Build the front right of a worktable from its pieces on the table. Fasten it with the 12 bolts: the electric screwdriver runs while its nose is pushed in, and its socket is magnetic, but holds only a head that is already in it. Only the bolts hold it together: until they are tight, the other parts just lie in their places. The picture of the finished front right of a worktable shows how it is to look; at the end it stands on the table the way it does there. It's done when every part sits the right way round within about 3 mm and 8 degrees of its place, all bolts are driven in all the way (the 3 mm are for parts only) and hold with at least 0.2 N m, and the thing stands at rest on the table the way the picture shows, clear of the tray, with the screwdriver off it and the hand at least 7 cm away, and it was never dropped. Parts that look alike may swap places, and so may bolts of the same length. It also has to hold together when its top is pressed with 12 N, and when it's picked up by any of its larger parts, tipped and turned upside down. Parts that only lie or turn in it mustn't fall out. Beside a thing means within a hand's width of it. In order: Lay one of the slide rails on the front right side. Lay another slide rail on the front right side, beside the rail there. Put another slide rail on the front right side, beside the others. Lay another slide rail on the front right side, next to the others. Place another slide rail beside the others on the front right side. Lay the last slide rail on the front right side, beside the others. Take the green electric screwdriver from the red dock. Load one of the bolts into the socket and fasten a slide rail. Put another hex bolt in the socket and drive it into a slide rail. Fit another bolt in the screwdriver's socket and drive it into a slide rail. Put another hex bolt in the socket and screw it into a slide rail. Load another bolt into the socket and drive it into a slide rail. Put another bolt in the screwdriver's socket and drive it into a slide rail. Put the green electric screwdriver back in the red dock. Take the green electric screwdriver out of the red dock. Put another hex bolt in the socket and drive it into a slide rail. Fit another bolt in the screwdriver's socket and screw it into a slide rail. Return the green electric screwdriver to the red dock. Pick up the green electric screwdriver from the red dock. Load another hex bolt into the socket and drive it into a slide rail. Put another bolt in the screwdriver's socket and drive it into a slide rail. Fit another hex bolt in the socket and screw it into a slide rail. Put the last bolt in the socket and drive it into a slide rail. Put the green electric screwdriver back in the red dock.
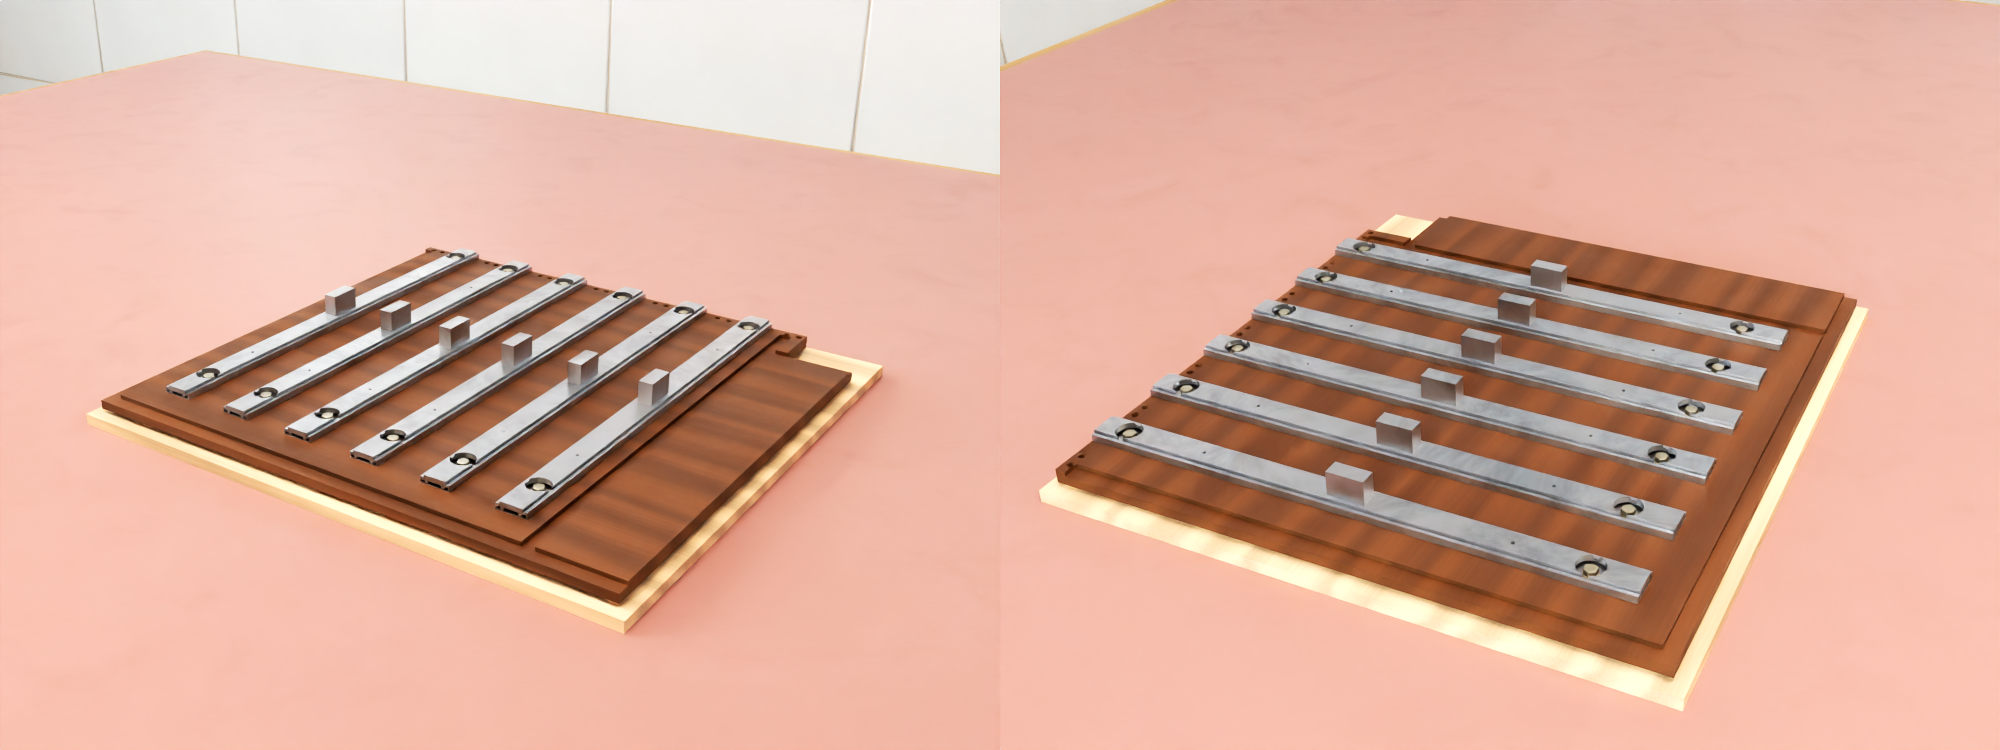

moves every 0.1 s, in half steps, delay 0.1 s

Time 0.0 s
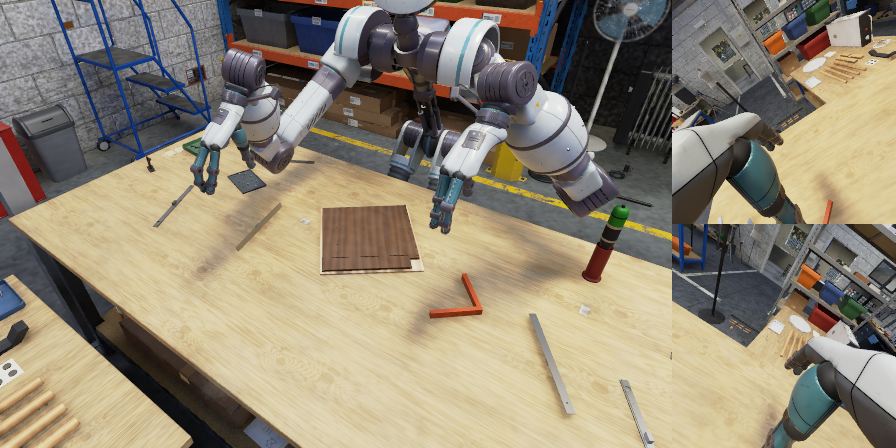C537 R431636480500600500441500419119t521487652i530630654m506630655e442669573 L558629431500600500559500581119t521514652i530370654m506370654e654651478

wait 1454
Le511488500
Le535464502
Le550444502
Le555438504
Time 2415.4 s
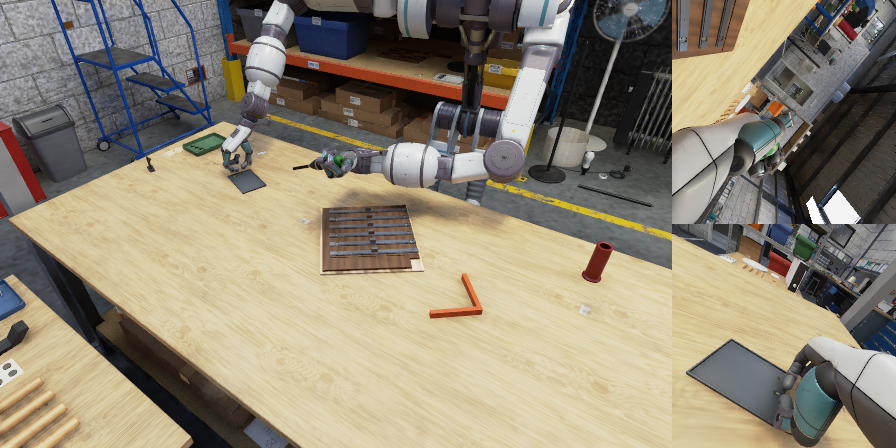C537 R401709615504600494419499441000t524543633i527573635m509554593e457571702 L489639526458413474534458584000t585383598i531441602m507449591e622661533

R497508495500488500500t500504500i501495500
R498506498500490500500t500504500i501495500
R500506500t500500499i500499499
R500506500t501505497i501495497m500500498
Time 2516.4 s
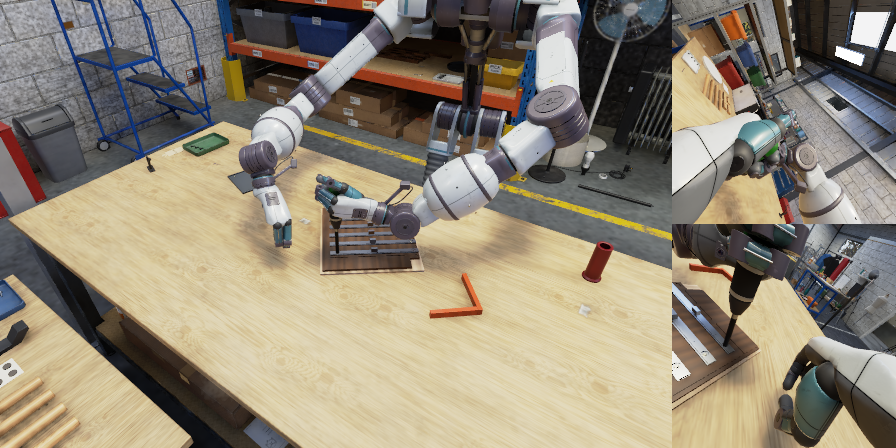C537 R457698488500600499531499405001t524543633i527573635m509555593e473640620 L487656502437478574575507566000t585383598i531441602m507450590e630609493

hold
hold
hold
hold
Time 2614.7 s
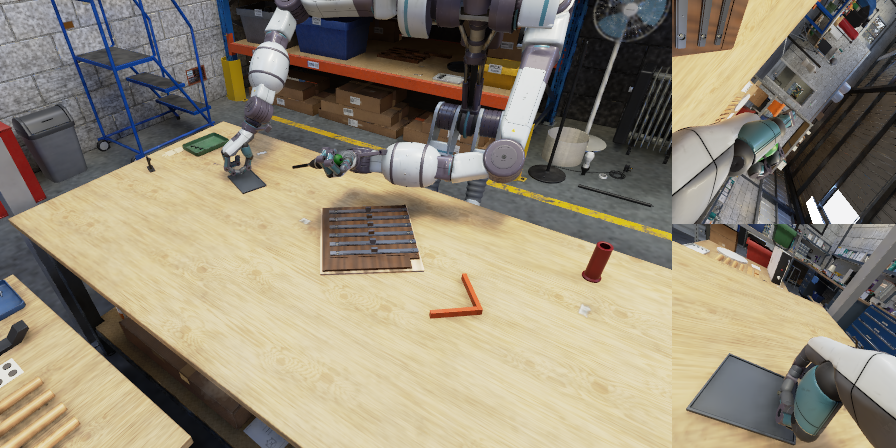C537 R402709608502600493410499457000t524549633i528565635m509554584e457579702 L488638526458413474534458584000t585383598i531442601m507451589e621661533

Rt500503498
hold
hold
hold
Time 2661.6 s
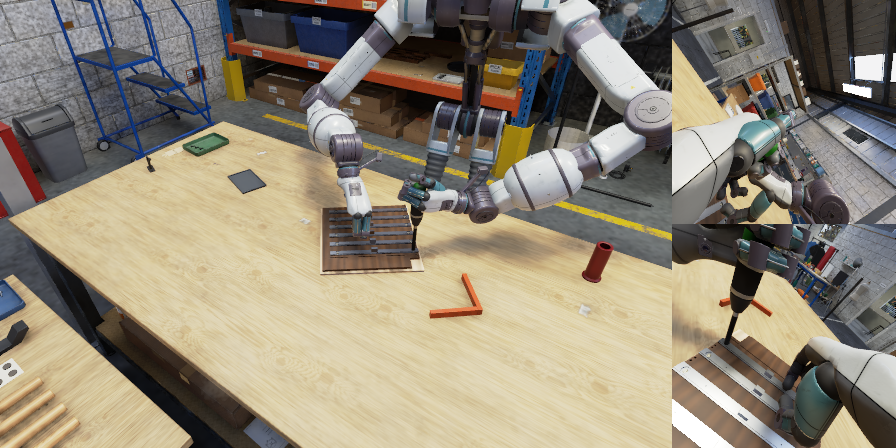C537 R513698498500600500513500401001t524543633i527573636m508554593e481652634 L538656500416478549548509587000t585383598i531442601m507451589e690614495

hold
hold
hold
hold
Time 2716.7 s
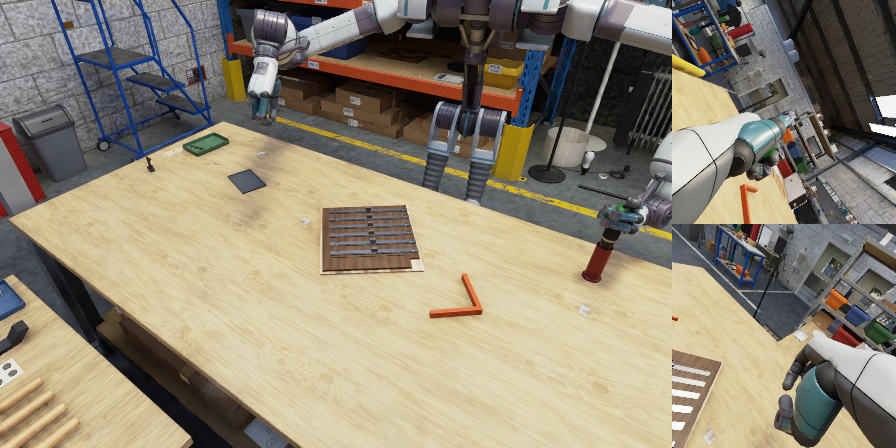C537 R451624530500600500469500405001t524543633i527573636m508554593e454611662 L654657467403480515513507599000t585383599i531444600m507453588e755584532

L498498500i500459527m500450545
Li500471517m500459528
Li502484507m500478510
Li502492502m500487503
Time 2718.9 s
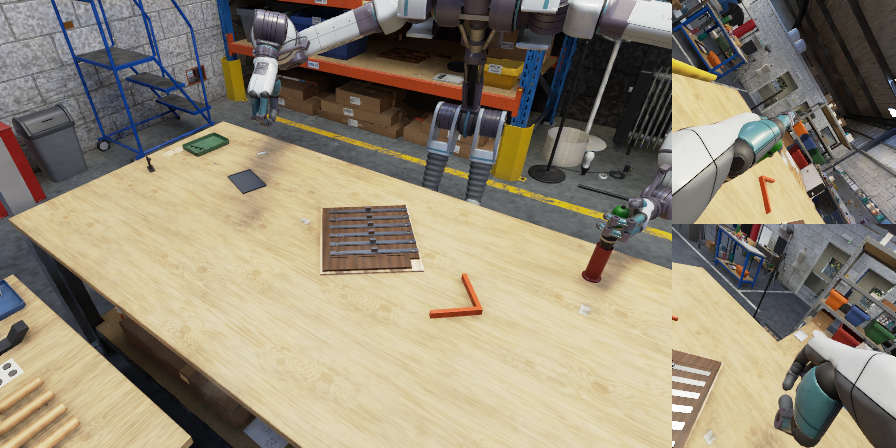C537 R451624530500600500469500405001t524543633i527573636m508554593e454611662 L659662470401495514514502599000t583382599i533399630m507395638e760580538

L507504505501500494500
L505504503501500496500
hold
hold
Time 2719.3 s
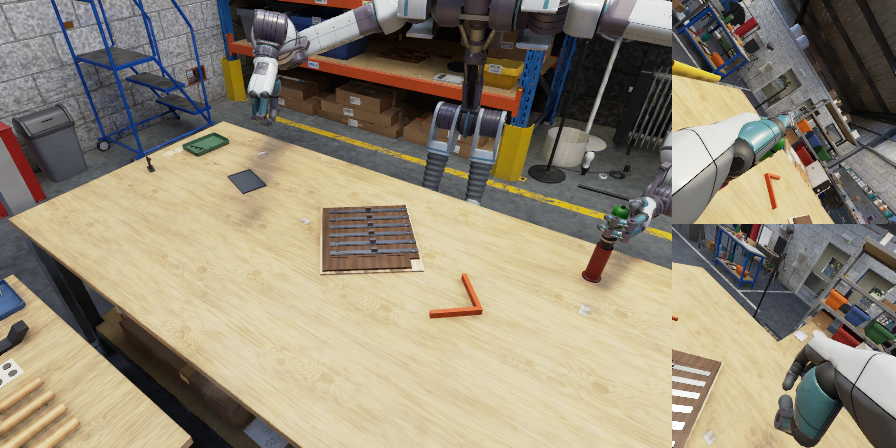C537 R451624530500600500469500405001t524543633i527573636m508554593e454611662 L660663470401499514514500599000t583382599i533399630m507395638e761579540

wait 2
L500500502
hold
L500490500
L500472500
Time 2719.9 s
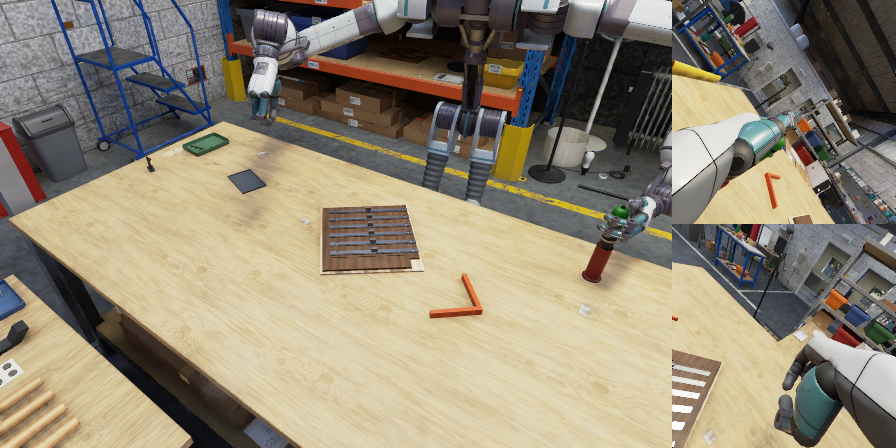C537 R451624530500600500469500405001t524543633i527573636m508554593e454611662 L660663471401499514514500599000t583382599i533399630m507395638e762579540

L498452500
L498440500
L496432501
L496430499
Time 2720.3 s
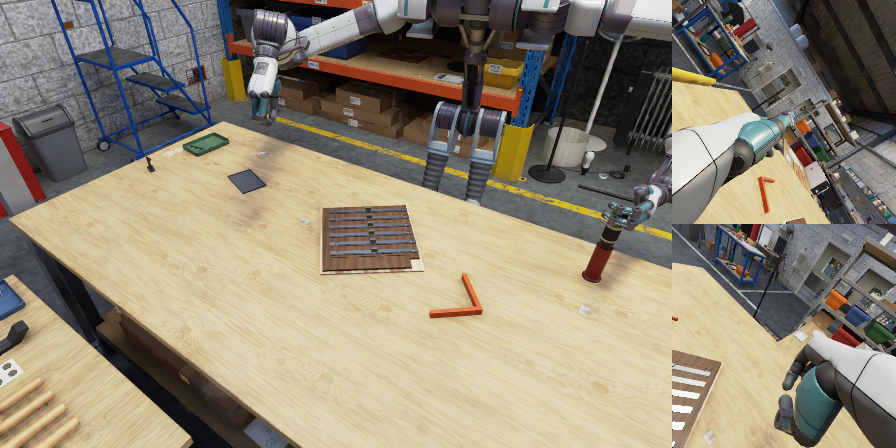C537 R451624530500600500469500405001t524543633i527573636m508554593e454611662 L660652471401499514514500599000t583382599i533399630m507395638e765575545

L498426498
L500424500e523478550
L502434502
L503448503
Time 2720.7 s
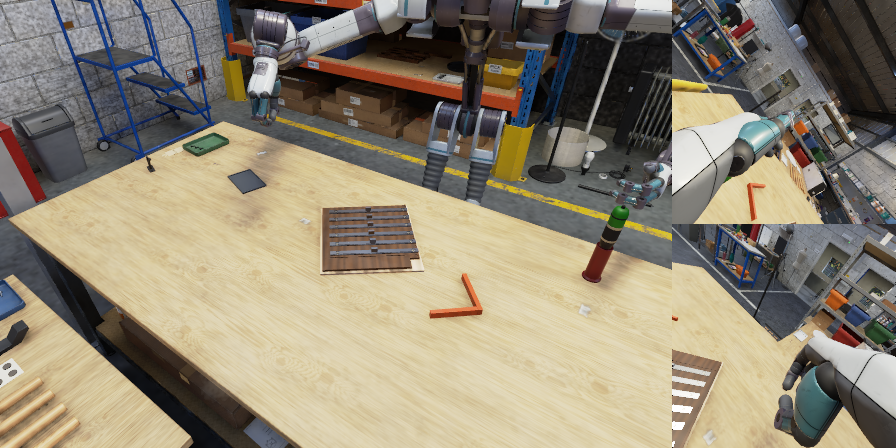C537 R451624530500600500469500405001t524543633i527573636m508554593e454611662 L659636471401499514514500599000t583382599i533399630m507395638e770569555

L501470504
L500486500500500500500
hold
hold
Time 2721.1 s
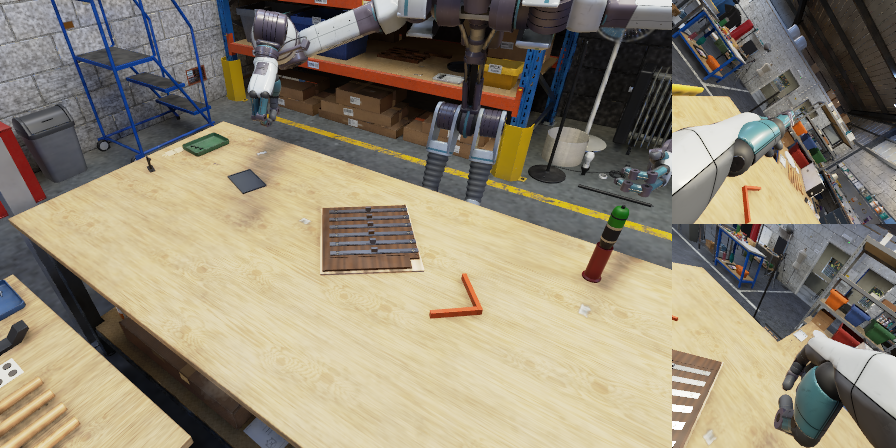C537 R451624530500600500469500405001t524543633i527573636m508554593e454611662 L659631471401500514514500599000t583382599i533399630m507395638e772567560

hold
hold
hold
hold
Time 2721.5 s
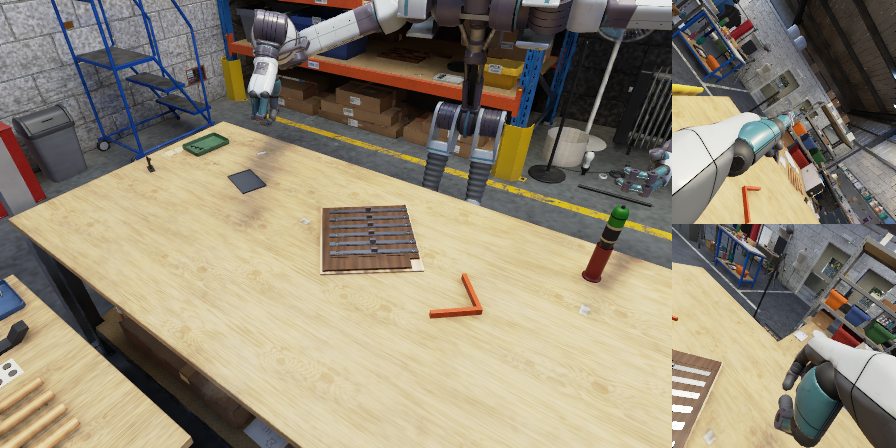C537 R451624530500600500469500405001t524543633i527573636m508554593e454611662 L659631471401499514514500599000t583382599i533399630m507395638e772567560

hold
hold
hold
hold
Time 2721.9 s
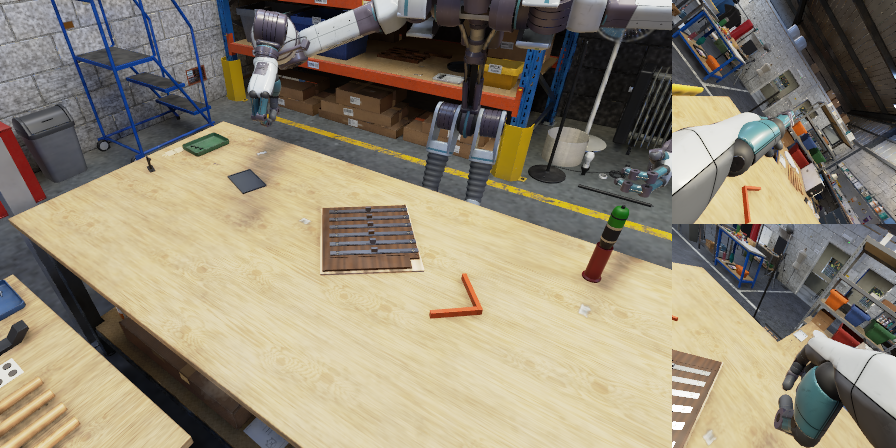C537 R451624530500600500469500405001t524543633i527573636m508554593e454611662 L659631471401499514514500599000t583382599i533399630m507395638e772567560

done
